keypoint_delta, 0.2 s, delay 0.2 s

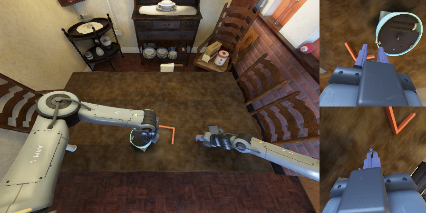R 277 779 162, -42 86 27, -72 -50 48, 4. L -52 714 144, 0 100 0, -82 0 57, 30. Base. Head 0 62. Camera 882, 0 88 47, 100 0 0

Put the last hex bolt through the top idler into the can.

R427507461442460519467460525 L518502481490500477508500525
